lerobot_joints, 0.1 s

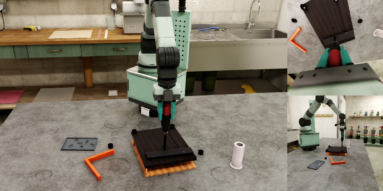R joints -40 37 5 98 -5 43 4, 371 323 221, 2 2 -100, -68 73 0, 34. Camera 1141 840 712, -71 -58 -40, -63 78 0
{"j1.pos": -39.7, "j2.pos": 37.3, "j3.pos": 5.4, "j4.pos": 98.2, "j5.pos": -4.7, "j6.pos": 42.6, "j7.pos": 4.3, "grip.pos": 36}

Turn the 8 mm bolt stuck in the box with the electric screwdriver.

{"j1.pos": -39.8, "j2.pos": 37.9, "j3.pos": 5.3, "j4.pos": 98.4, "j5.pos": -4.8, "j6.pos": 41.9, "j7.pos": 4.3, "grip.pos": 0}
